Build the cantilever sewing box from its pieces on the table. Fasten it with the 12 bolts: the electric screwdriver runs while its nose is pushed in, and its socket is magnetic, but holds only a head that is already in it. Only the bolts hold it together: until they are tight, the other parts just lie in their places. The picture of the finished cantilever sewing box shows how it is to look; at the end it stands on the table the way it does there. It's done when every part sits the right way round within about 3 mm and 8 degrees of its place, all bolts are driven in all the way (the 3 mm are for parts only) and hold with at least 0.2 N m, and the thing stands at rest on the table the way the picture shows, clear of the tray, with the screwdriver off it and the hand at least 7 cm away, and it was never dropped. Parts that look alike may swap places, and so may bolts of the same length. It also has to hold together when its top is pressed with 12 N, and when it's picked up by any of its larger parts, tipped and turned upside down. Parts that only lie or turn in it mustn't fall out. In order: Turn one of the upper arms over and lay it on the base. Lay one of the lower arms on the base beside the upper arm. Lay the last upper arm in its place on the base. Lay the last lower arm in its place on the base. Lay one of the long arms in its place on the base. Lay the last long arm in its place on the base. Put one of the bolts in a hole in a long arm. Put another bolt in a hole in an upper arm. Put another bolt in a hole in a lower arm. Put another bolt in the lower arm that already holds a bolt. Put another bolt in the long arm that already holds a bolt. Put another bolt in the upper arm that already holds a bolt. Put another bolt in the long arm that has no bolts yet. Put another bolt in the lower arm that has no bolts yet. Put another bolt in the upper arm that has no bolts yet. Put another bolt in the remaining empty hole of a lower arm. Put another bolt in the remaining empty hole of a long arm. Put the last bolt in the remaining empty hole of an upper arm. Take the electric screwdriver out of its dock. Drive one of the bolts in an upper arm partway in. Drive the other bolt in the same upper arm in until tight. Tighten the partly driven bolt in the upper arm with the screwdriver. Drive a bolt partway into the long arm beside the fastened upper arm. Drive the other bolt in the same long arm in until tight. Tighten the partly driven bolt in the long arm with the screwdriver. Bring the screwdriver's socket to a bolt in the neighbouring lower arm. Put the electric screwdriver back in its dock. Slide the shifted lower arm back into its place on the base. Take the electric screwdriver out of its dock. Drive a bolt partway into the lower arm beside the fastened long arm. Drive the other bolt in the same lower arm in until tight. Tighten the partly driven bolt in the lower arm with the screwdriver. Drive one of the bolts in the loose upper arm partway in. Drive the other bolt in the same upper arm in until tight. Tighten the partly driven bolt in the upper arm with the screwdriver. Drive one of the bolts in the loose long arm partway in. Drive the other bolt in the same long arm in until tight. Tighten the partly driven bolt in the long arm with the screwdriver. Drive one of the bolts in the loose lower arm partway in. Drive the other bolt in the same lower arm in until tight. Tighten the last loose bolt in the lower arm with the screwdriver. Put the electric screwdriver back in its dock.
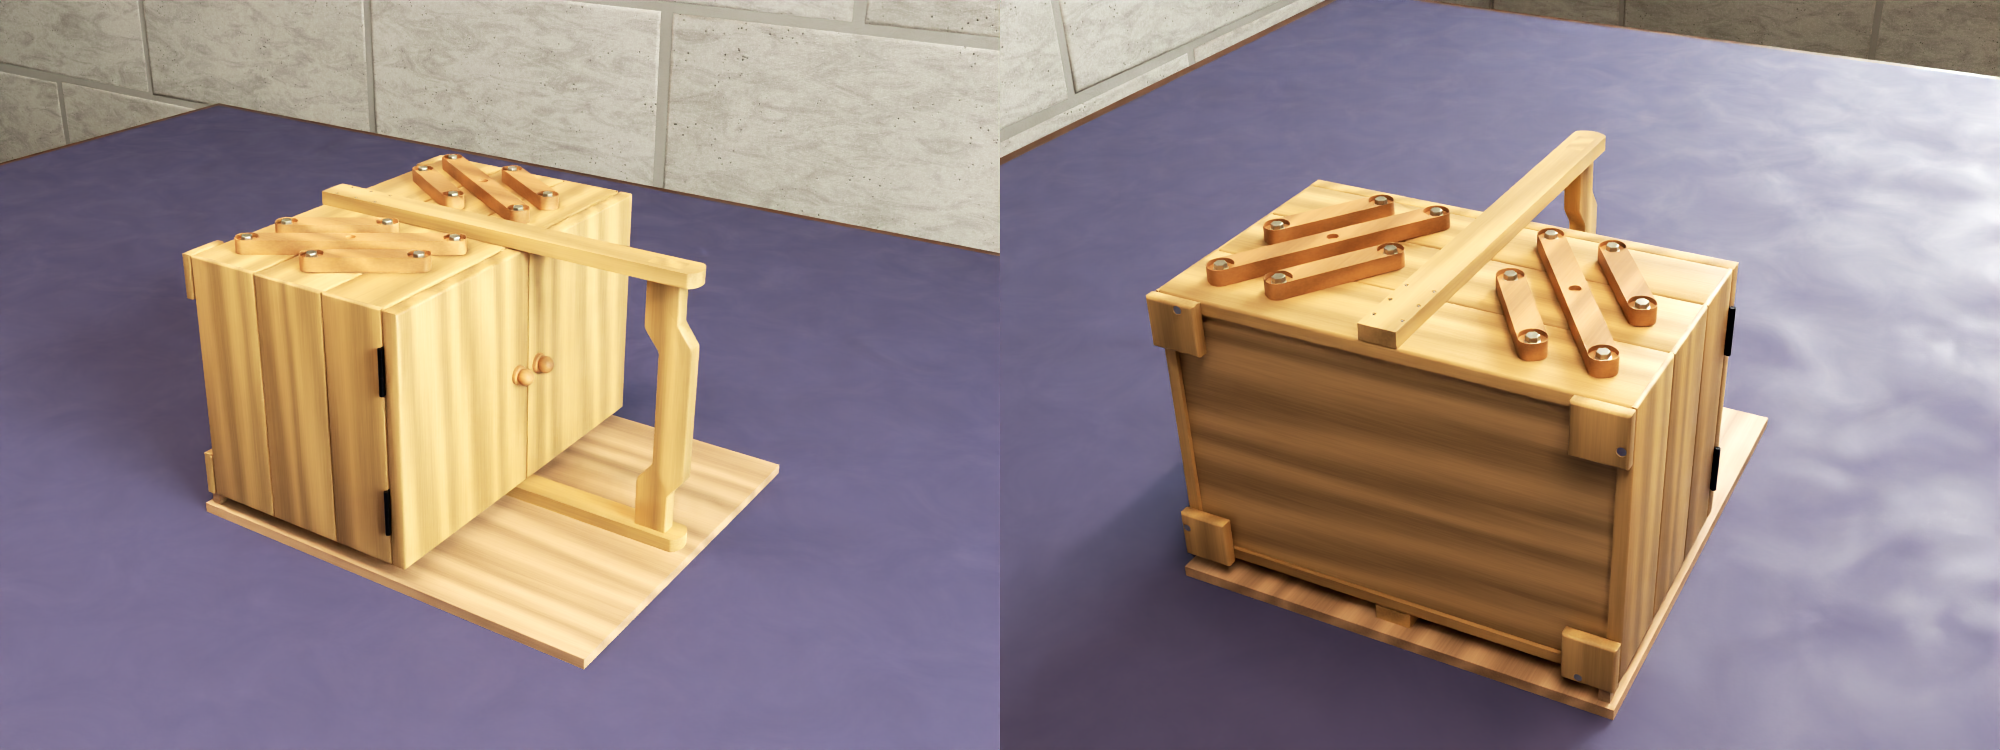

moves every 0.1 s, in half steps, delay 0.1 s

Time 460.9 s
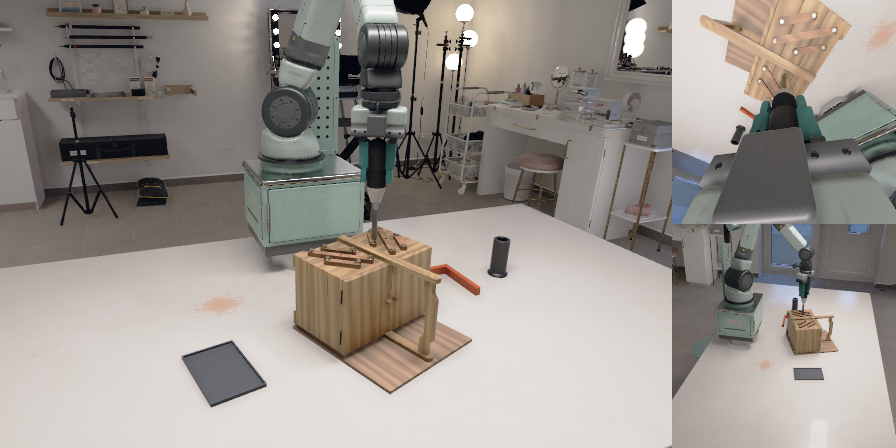C520 R516563473500600499402501519035e499455536

R500508500
R498508500
R500506502
hold
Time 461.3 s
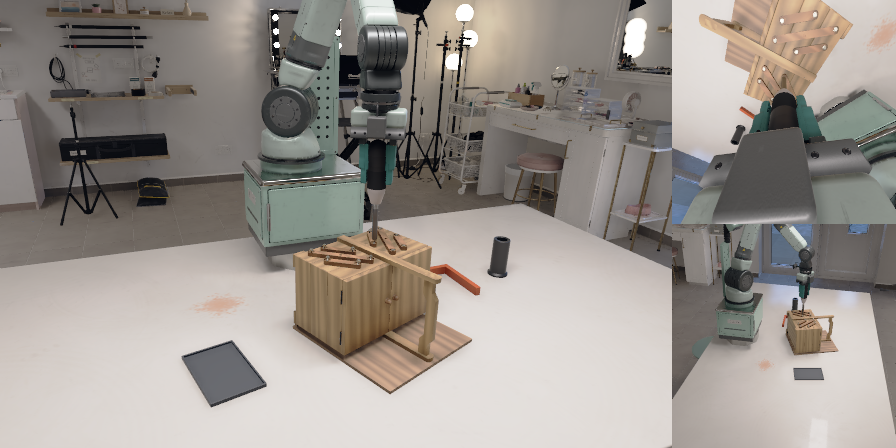C520 R516563473501600500402501519035e500455536

R502506502
R500508502
R500512502
R498514500
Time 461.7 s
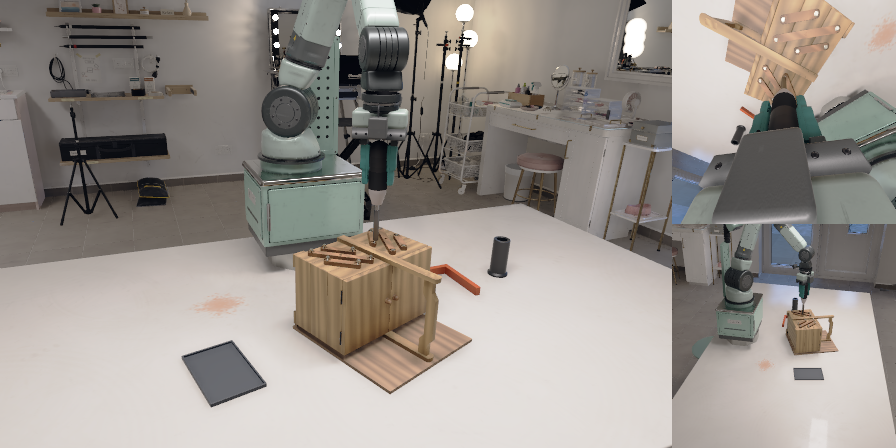C520 R517564473501600499402501519035e500455536

R498512500
R498508500
R498508500
hold
hold
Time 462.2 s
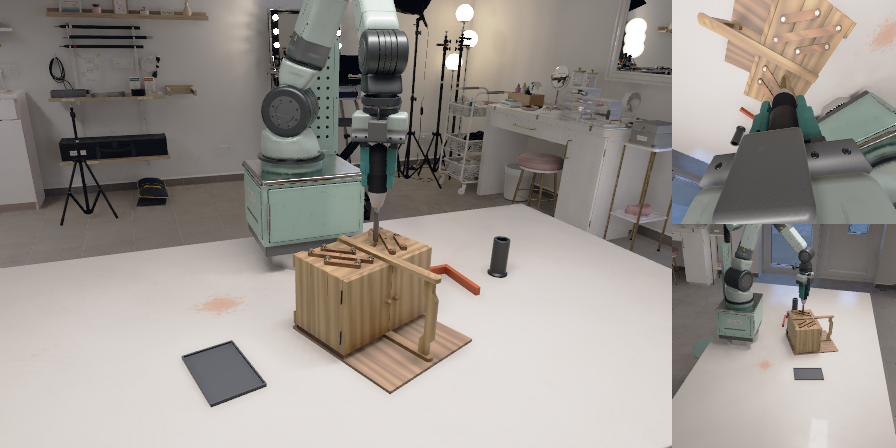C520 R517565473501600499402501519035e501455535

R498508500500500502500
hold
hold
hold
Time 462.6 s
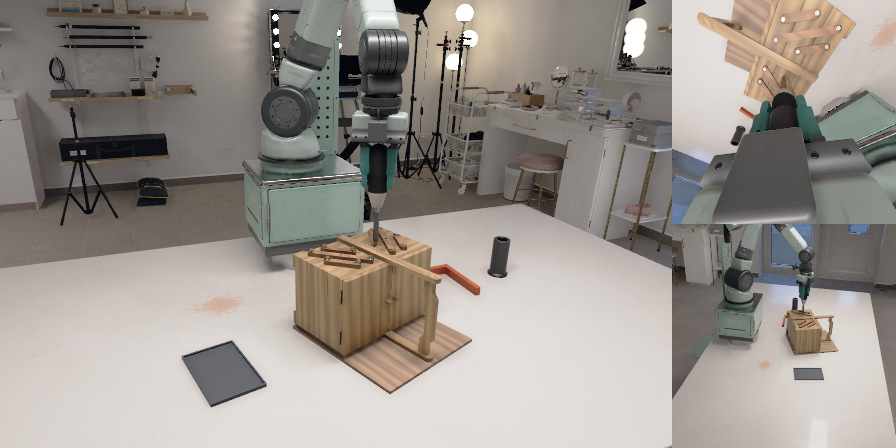C520 R517565473501600500402501519035e501455535

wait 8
R498506502
R498498502
R497488503
R495480507
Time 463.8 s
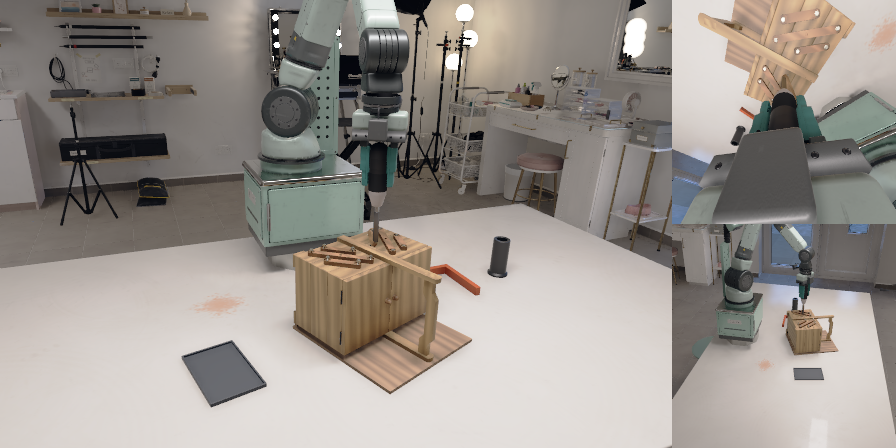C520 R517564473501600499402501519035e501455536

R494480520
R490486539
R488494548
R490496539
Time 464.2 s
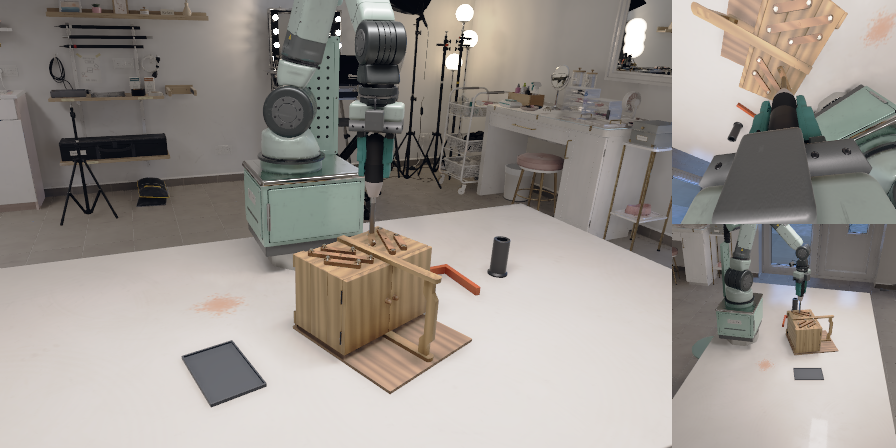C520 R515561479500600500402500519035e494453539

R494498526
hold
hold
hold
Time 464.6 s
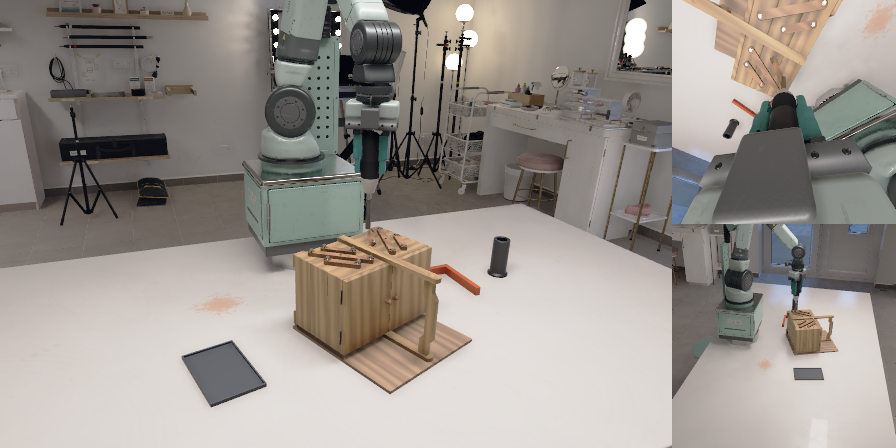C520 R514561484500600500402500519035e486451541

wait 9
R503496503
R506496507
R506498509
R506500509
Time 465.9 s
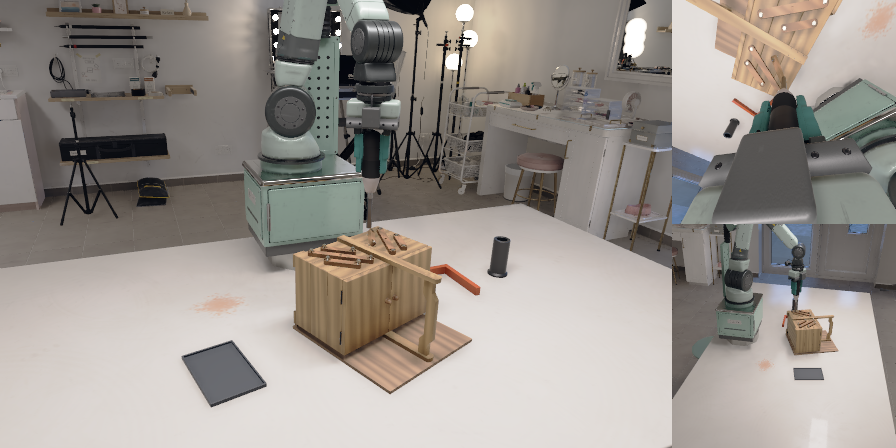C520 R514561484500600500402500519035e485451541

R506502509
R508504506
R506506507
R506506507
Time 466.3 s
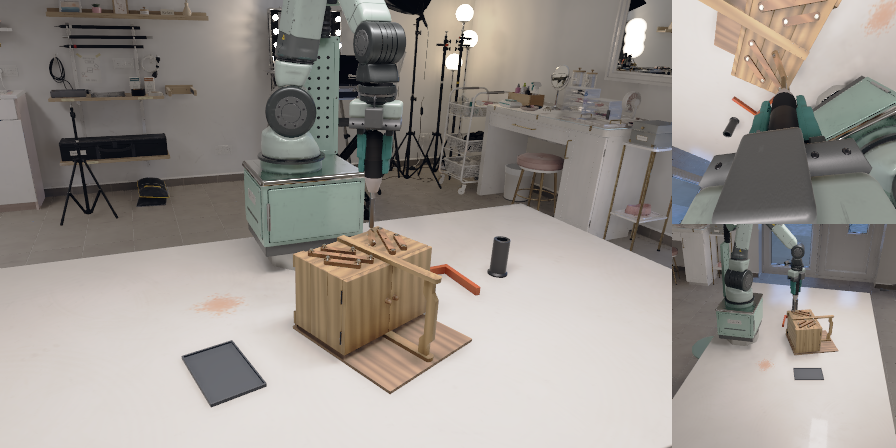C520 R516562486500600500402500519035e485451541

R503506505
R500504502
R500504500
R500504500
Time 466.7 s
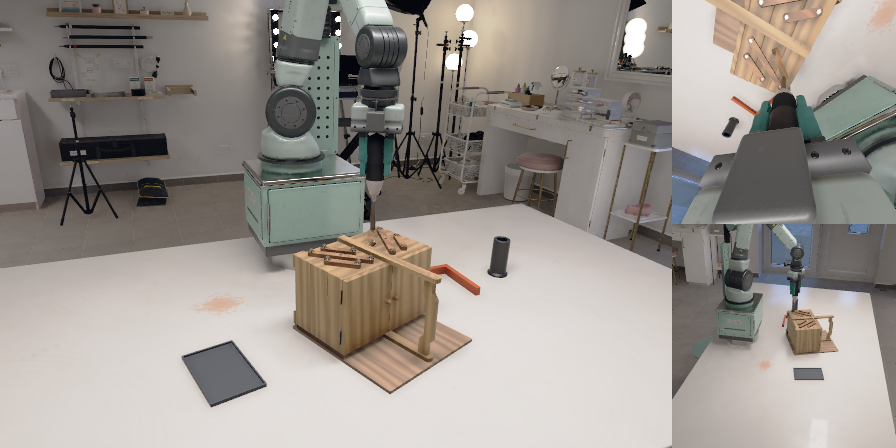C520 R516563487500600500402500519035e487451541

R500504500
R500506500
R500508500
R500508500
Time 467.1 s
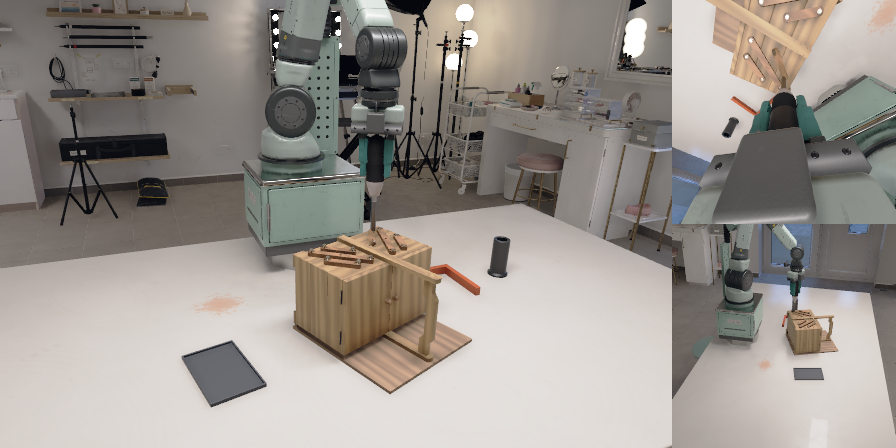C520 R516564487500600500402500519035e488451541

hold
hold
hold
hold
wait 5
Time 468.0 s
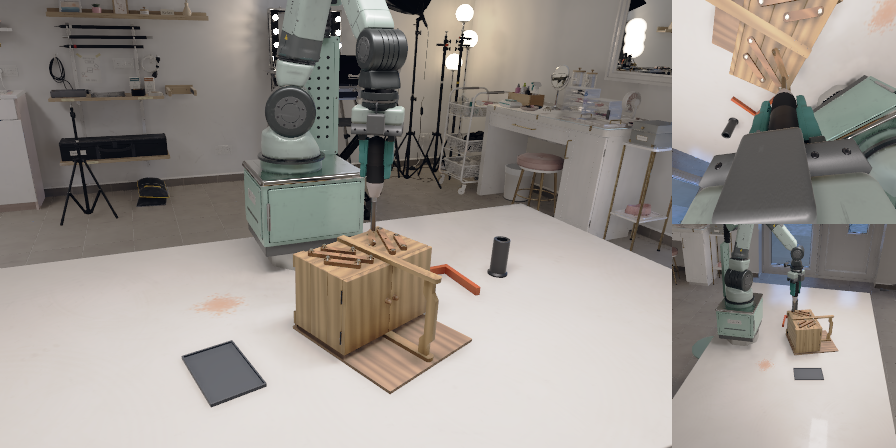C520 R517564487500600500402500519035e489451541

hold
R500500500
R500496500
R500496500
R498496500
